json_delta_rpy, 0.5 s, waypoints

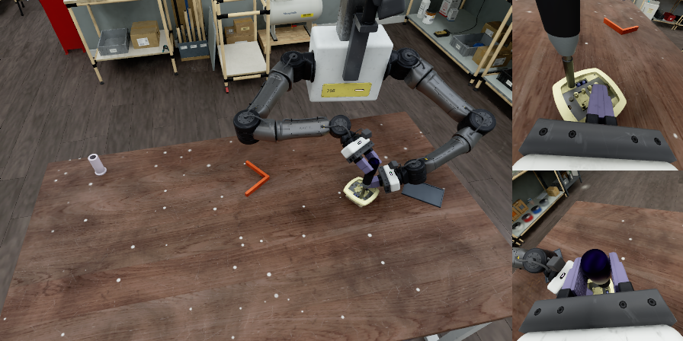R 538 0 983, 69 58 -42, 64 -77 0, 37. L 493 35 828, 3 -94 -34, -100 -3 0, 0. Base. Camera 1287 -385 1824, -66 -1 -75, 1 100 -2

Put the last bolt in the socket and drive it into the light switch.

{"right": {"position": {"x": 0.3, "y": 0.2, "z": -4.7}, "rotation": {"roll": -0.3, "pitch": 0.2, "yaw": -0.1}, "grip": 0.29}, "left": {"position": {"x": -1.6, "y": 0.5, "z": -3.8}, "rotation": {"roll": 0.5, "pitch": 0.2, "yaw": 0.0}}, "base": {"forward": -0.2, "left": 0.0, "turn_left": 0.0}}
